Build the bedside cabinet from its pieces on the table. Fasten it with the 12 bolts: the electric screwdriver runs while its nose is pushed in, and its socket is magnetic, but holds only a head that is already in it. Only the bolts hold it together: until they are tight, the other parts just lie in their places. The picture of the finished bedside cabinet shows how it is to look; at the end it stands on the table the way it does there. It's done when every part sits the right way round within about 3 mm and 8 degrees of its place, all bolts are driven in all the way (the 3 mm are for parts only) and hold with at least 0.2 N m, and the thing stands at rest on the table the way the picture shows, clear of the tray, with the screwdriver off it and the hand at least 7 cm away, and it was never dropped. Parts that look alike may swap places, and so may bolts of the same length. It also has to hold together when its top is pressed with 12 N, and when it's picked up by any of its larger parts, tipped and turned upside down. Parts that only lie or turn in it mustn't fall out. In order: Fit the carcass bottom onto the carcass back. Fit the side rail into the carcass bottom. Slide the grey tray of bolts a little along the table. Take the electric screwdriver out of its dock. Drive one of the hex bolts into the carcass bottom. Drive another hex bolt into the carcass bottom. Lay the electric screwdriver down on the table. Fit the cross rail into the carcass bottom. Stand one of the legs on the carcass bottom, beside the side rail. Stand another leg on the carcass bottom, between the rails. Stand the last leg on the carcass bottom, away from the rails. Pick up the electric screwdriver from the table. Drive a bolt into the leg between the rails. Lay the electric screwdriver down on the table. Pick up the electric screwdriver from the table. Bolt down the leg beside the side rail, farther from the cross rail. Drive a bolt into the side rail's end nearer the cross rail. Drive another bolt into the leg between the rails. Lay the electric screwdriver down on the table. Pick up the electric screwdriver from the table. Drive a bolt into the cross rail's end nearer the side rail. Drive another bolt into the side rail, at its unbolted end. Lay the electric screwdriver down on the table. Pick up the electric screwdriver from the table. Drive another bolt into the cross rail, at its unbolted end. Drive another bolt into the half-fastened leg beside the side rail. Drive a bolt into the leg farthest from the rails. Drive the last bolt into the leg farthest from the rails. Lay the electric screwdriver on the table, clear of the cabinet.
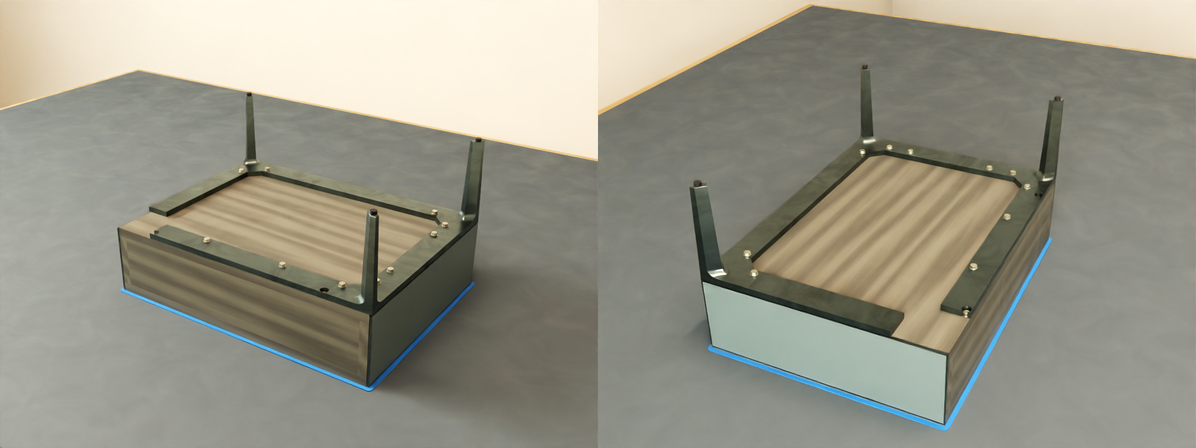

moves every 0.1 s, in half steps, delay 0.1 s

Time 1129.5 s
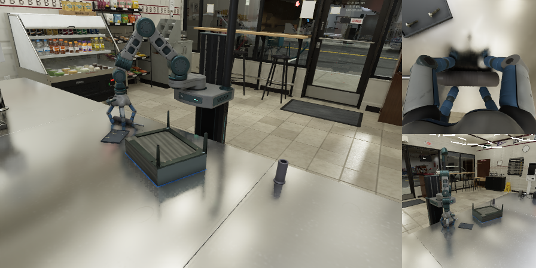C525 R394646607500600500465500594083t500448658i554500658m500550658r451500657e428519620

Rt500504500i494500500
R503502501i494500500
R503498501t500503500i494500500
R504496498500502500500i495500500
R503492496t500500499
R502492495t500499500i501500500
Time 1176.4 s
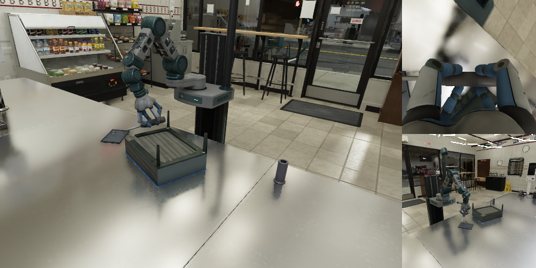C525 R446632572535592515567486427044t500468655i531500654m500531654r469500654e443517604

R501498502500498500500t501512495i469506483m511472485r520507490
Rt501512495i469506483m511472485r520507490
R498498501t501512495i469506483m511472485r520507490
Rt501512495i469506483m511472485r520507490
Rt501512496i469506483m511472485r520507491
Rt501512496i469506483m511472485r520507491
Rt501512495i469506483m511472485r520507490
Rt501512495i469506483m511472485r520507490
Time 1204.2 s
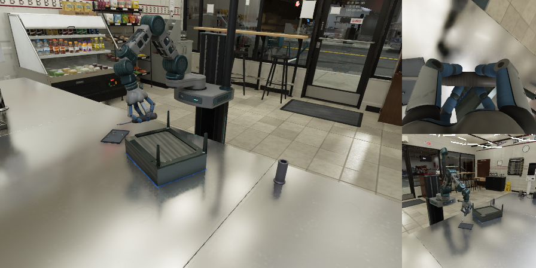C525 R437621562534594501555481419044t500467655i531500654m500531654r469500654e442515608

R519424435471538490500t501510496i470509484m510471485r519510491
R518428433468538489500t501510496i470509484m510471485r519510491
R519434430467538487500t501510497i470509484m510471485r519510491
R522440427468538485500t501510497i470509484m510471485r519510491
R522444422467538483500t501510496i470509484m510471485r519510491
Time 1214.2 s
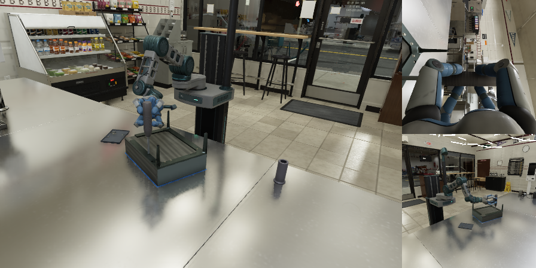C525 R456591482509499400430428495044t500468655i531500654m500531654r469500654e449537580

R501510502t501510496i470510484m510471485r519511491
Rt501510496i470510484m510471485r519511491
R500508500t501510496i470510484m510471484r519511491
R500508500t501510496i471510484m510471484r519511491
Rt501510496i471510484m510471485r519511491
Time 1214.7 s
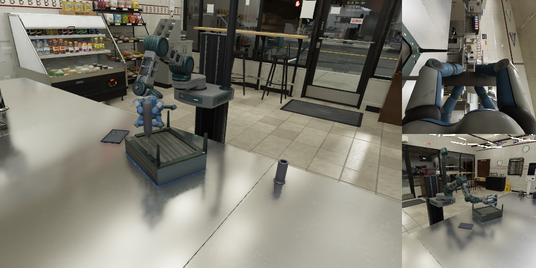C525 R456591482509498400430428495044t500468655i531500654m500531654r469500654e449538580

R500510500t501510496i470510484m510471484r519511491
Rt501510496i470510484m510471484r519511491
Rt501510496i470510484m510471484r519511491
Rt501510497i471510484m510471485r519511491
Rt501510497i471510484m510471485r519511491
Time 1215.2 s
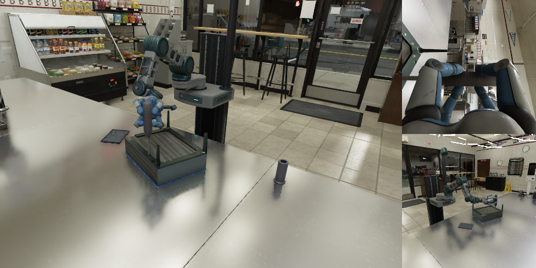C525 R456591481509498400430428495044t500468655i531500654m500531654r469500654e449538580

R501510502t501510496i470510484m510471484r519511491
Rt501510496i470510484m510471484r519511491
Rt501510496i470510484m510470484r519511491
Rt501510496i471510484m510471484r519511491
Rt501510496i471510484m510471484r519511491
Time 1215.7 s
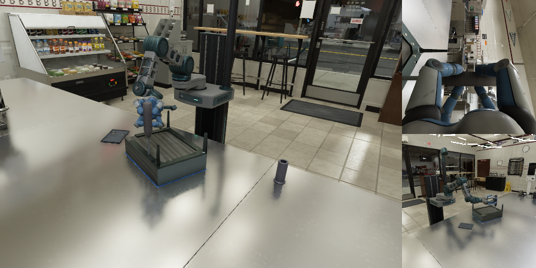C525 R456591482509498400430428495044t500468655i531500654m500531654r469500654e449538580

R500510500t501510496i470510484m510471484r519511491
Rt501510496i470510484m510471484r519511491
Rt501510496i470510484m510471484r519511491
Rt501510496i471510484m510471484r519511491
Rt501510496i471510484m510471484r519511491
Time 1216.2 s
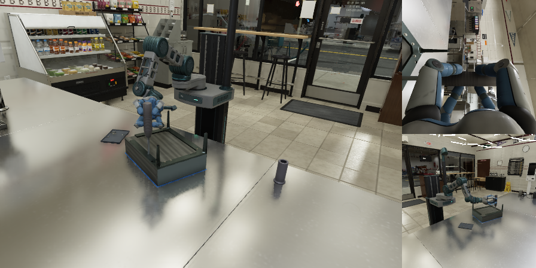C525 R456592481509498400430428495044t500468655i531500654m500531654r469500654e449538580

Rt501510496i471510484m510471484r519511491
R498510501t501510496i470510484m510471484r519511491
Rt501510496i470510484m510471484r519511491
Rt501510497i471510484m510471485r519511491
Rt501509497i471510485m510471484r519511491
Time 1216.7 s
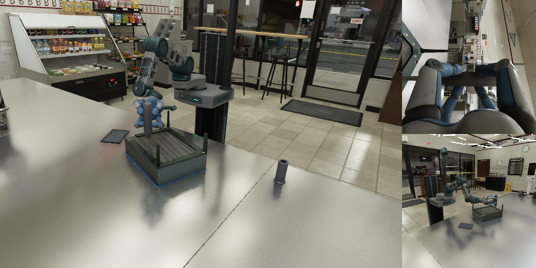C525 R456592481509498400430428495045t500468654i531500654m500531655r469500654e449539580

Rt501509497i471510484m510471484r519511491
Rt501510497i471510485m510470484r519511491
R500510500t501510496i471510484m510471484r519511491
Rt501510496i471510484m510471484r519511491
Rt501510496i471510484m510471484r519511491
Rt501510496i471510484m510471484r519511491
Rt501510496i471510484m510470484r519511491
Rt501509496i471510484m510470484r519511491
Rt501509496i471510484m510471484r519511491
Rt501510497i471510485m510471485r519511492
Rt501510497i471510484m510470484r519511491
Rt501510497i471510485m510470484r519511491e495496512
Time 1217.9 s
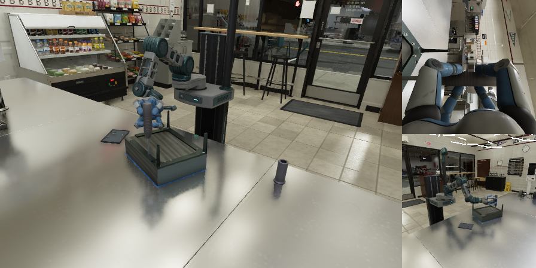C525 R456592481509498400430428495045t500467655i531500654m500531654r469500654e449539579

Rt501510497i471510485m510470484r519511491
Rt501510497i471510485m510470484r519511492
Rt501510496i470510484m510471484r518511491
Rt501510496i471510484m510470484r519511491
Rt501510496i470510484m510469483r519511491
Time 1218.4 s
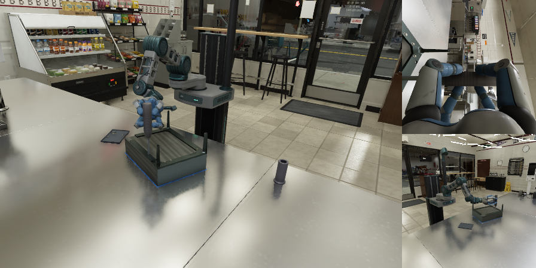C525 R456592482509498400430429495044t500467655i531500654m500531654r469500654e448538581

Rt501510496i470510484m510471484r518511491
Rt501510496i471510484m510471484r518511491
Rt501510497i471510485m510470484r519511492
Rt501510497i471510485m510471485r518511492
Rt501510496i471510484m510470484r518511491
Rt501510497i470510485m510470484r518511492
Rt501510496i471510484m510471484r518511491
Rt501510496i471510484m510471484r518511491
Rt501510496i470510484m510470484r518511491
Rt501510496i470510484m510470484r518511491
Rt501510497i471510485m510471485r518511492
Rt501510497i471510485m510471485r518511492
Rt501510496i470510484m510471484r518511491
Rt501510496i470510484m510470484r518511492
Rt501510496i470510484m510470484r518511492
Rt501510497i471510485m510471485r518511492
Rt501510497i471510485m510471485r518511492
Rt501510496i470510484m510471484r518511492
Rt501510496i470510484m510470484r518511492
Rt501510496i470510484m510470484r518511492
Rt501510497i471510485m510471485r518511492
R501508502t501510497i471510485m510471485r518511492
Rt501510496i470510484m510470484r518511492
R502504499t501510496i470510484m510470484r518511492
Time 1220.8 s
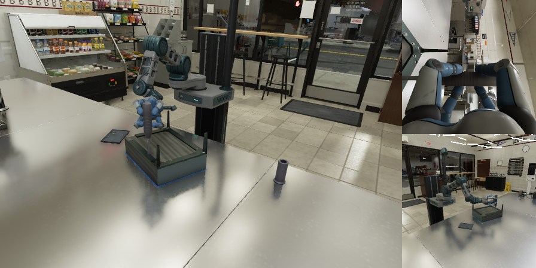C525 R456592482509498400430429495044t500467655i531500654m500531654r469500654e448538581

R500500500t501510496i471510484m510471484r518511492
R500496500t501510497i471510485m510471485r518511492
R498490501t501510497i471510485m510471485r518511492
R498486501t501510497i471510485m510471485r518511492
R497478504502500499500t501510496i471510485m510471485r518511492
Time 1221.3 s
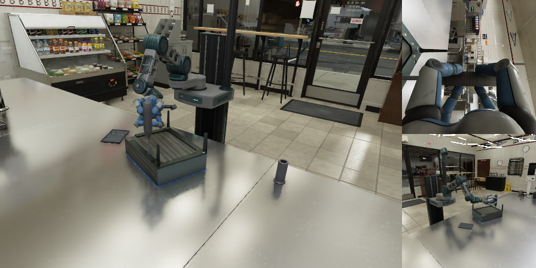C525 R456591481509499400430428494045t500467655i531500654m500531654r469500654e449536582

R492474511505502497500t501510496i471510485m510471485r518511492
R480478519510504493500t501510496i471510485m510471485r518511492
R461480530517506489500t501510496i471510484m510471484r518511492
R441484543523508484500t501510496i471510484m510471484r518511492
R429488551529512481500t501510497i471510485m510471485r518511492
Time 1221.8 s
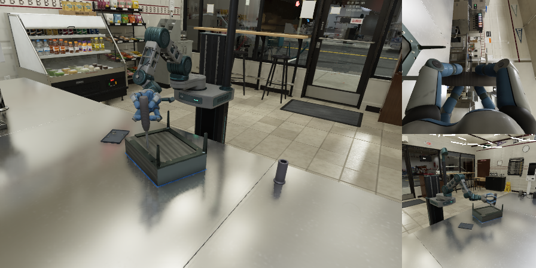C525 R452586485507507400427433491044t500467655i531500654m500531654r469500654e450526588

R425496555534516479500t501510497i471510485m510471485r518511492
R423504556535518476500t501510497i471510485m510471485r518511492
R419510558535520476500t501510496i471510485m510471485r518511492
R417518557536522478500t501510496i471510485m510471485r518511492
R420522555534522479500t501510496i471510485m510471485r518511492
